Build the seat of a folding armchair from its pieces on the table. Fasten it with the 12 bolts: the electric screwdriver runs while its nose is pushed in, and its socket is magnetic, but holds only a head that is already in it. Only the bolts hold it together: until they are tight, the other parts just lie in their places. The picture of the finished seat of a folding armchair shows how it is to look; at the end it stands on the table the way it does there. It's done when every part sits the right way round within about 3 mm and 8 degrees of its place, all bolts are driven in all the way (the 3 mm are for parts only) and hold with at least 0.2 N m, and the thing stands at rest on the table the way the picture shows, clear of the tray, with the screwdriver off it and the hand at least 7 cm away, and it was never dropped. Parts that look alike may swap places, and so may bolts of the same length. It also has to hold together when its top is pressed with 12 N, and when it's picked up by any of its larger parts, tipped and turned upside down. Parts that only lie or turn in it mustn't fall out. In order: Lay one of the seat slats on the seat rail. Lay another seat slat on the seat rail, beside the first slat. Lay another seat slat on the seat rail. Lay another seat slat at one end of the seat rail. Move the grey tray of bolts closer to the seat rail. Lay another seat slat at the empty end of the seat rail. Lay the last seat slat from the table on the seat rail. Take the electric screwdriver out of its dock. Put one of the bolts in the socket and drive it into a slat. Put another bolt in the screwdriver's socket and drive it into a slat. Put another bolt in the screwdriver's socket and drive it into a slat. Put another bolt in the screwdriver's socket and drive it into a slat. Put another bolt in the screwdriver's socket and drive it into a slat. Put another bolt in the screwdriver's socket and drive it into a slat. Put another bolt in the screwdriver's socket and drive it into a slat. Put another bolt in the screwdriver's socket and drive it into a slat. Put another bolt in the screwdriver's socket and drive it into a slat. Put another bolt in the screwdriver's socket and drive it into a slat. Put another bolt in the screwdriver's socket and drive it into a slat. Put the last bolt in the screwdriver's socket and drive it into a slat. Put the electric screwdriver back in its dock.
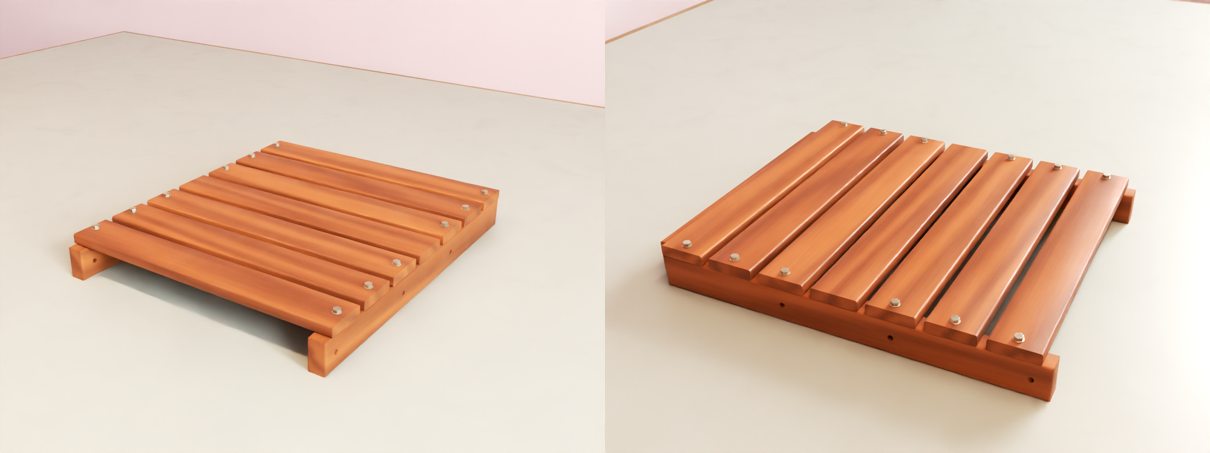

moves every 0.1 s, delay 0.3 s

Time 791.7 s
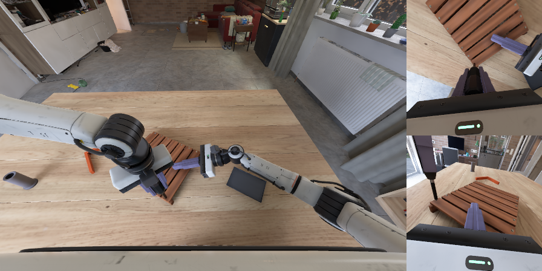C550 R470635322405533499499500600000e587596271 L467615291500600499583500556029e394529290 E500550

hold
hold
L499505500
hold
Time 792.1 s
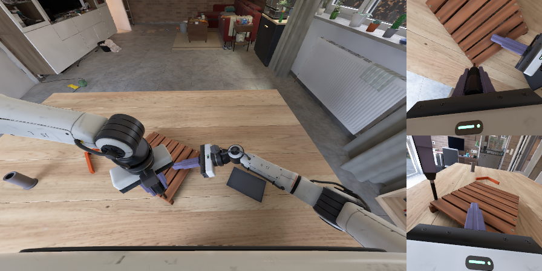C550 R470635322405532499499500600000e586596271 L467615291500600499583500556029e394529291 E500550

hold
hold
hold
hold
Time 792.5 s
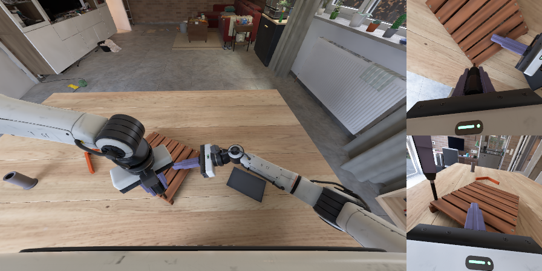C550 R470635322405532499499500600000e586596271 L467615291500600499583501556029e394529291 E500550

hold
L499505500
hold
hold
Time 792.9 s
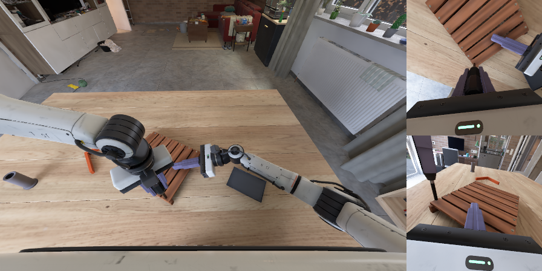C550 R470635322405532499499500600000e586596271 L467615291500600499583501556029e394529291 E500550

L499505501
hold
L499505500
hold
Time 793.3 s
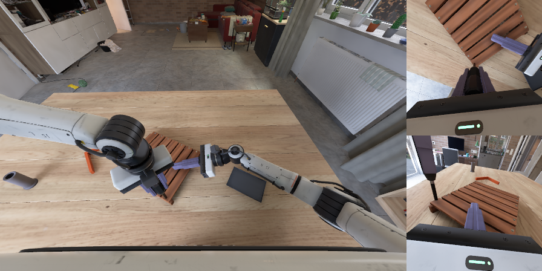C550 R470635322405532499499500600000e586596271 L467615291500600499583501556029e394529291 E500550

L499505500
hold
L499505500
hold
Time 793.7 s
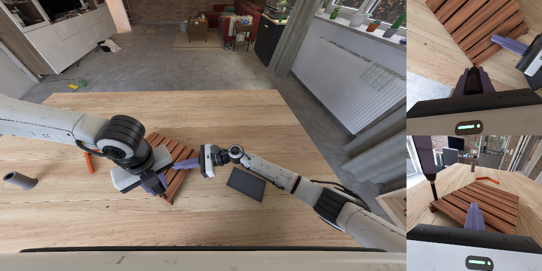C550 R470635322405532499499500600000e586596271 L467615291500600499583501556029e394529291 E500550

L499505500
hold
L499506500
hold
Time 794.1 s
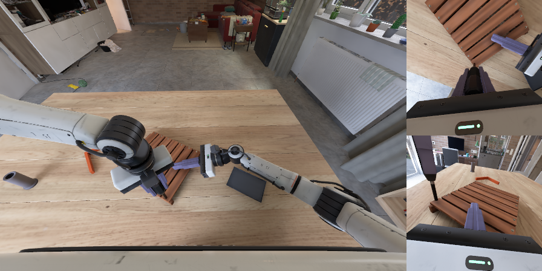C550 R470635322405532499499500600000e586596271 L467615291500600499583501556029e394529291 E500550

hold
hold
L499506500
hold
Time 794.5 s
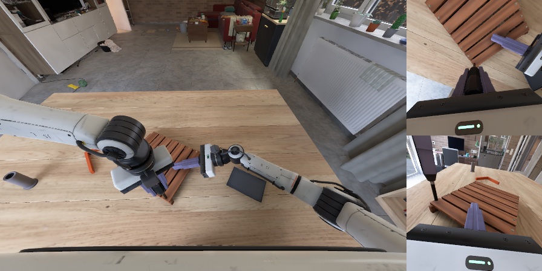C550 R470635322405532499499500600000e586596271 L467616291500600499583501556029e394530291 E500550

hold
hold
L499506500
hold
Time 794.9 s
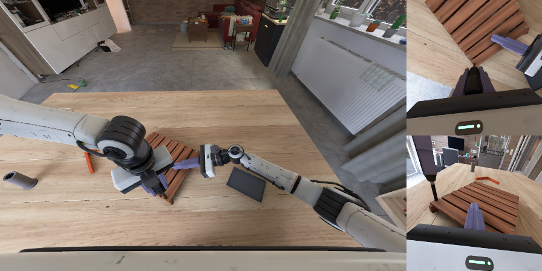C550 R470635322405532499499500600000e586596271 L467616291500600499583501556029e394530291 E500550

hold
L499506500
hold
hold
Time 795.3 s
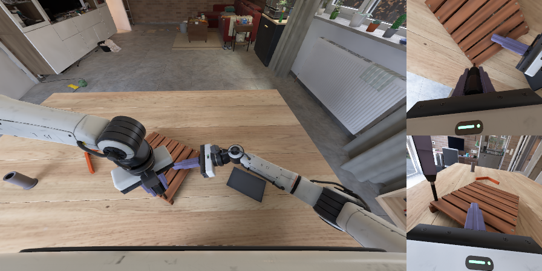C550 R470635322405532499499500600000e587596271 L467616291500600499583501556029e394530291 E500550

hold
hold
hold
hold
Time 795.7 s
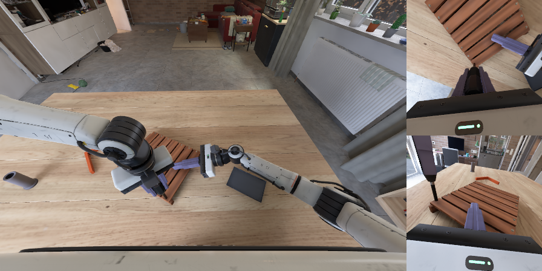C550 R470635322405532499499500600000e587596272 L467616291500600499583501556029e394530291 E500550

L498505500
L498501500
L498497500
L499494500
L499491500
L498485500
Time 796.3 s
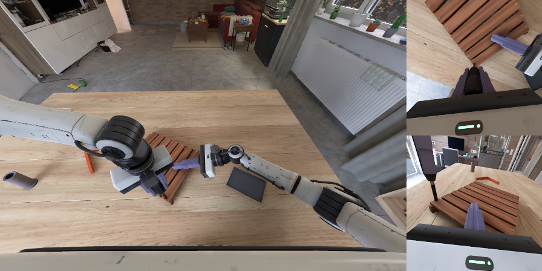C550 R470635322405532499499500600000e587596271 L466615291500600499583500556029e394530290 E500550

R502506499 L499483500e498488496
R502501499 L500478500
R504494499 L500475500
R508488500 L500479500
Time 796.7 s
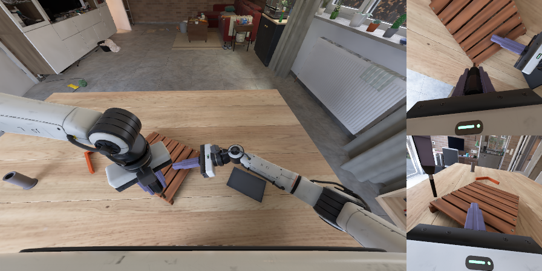C550 R470635322405532499499500600000e587596271 L466610291500600499583501556029e393527290 E500550

R513485500 L500485500
R519487501 L500492500
R522489501 L500498500
R519491501
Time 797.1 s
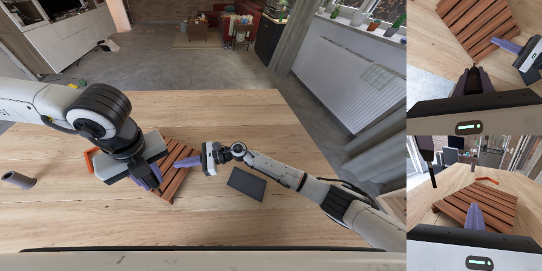C550 R473631322406534499499501600000e590594272 L466600290500600499583501556029e392521287 E500550

R512494500e509493498
R506498500
hold
hold
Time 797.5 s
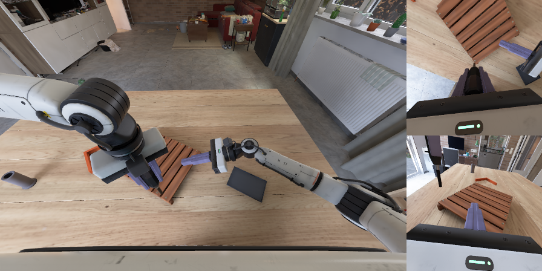C550 R482626322406534499499501600000e597591270 L466599291500600499583501556029e392520287 E500550

hold
hold
hold
hold
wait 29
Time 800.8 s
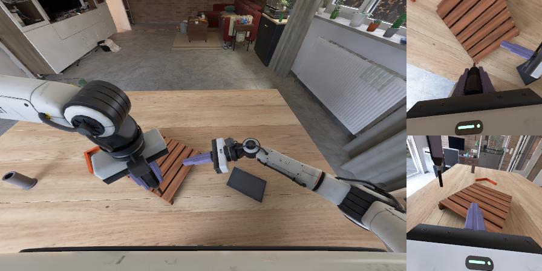C550 R482626322406534498499501600000e599590270 L466600290500600499583501556029e392521287 E500550

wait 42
R501498499501499500500 L495499500
R505493499502498498500 L484498501
R514488497504496495500 L475498502
R527487493507491490500 L471498503
R539487492510487486500 L467498503
R545487492511485484500 L459497504
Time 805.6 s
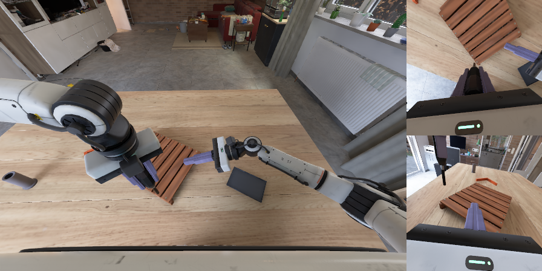C550 R483625322406535498497499600000e599589271 L463600291500600499583501556029e389521284 E500550

R548486493511486483500 L452497505500501500500
R549486496510487482500 L450498505
R550486498509489482500 L450498505
R549486500508491482500 L450497506
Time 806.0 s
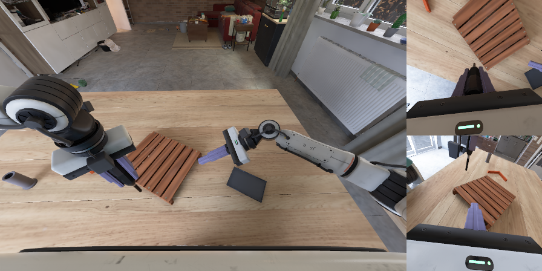C550 R501618318418556488476486596000e610577273 L445599293500600499583500556029e376525270 E500550

R548485502507492482500 L450496506500501501500
R548484503506493482500 L450496505
R549483503505495482500 L450496505
R549481504505497483500 L450496504
